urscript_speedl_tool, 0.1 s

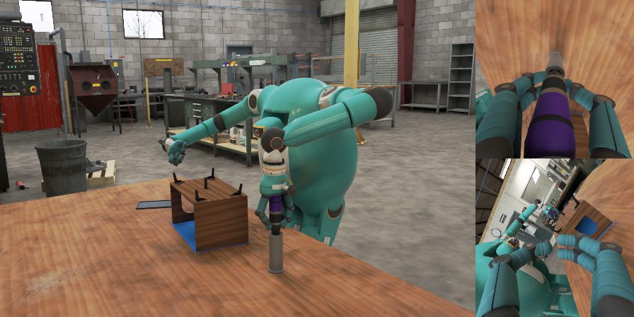R -244 339 1775, 37 0 -93, -54 82 -21, 6, tips 0 -12 129, 12 11 131, -12 11 130. L 90 420 1133, 0 100 5, -85 2 -52, 20, tips 0 19 144, 12 -19 146, -12 -17 146. Base. Camera 1319, -1 20 98, 100 3 0

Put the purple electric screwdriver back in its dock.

speedl(in_tool([0.000, 0.000, 0.000, 0.00, 0.00, 0.00]), a=5) # right
rq_move(243) # right
set_thumb([0.000, 0.000, 0.000]) # right
set_index([0.000, 0.000, 0.000]) # right
set_middle([0.000, 0.000, 0.000]) # right
speedl(in_tool([0.001, 0.002, 0.021, 0.00, 0.00, 0.00]), a=5) # left
rq_move(244) # left
set_thumb([0.000, 0.000, 0.000]) # left
set_index([0.000, 0.000, 0.000]) # left
set_middle([0.000, 0.000, 0.000]) # left
set_base([0.000, 0.000, 0.00])
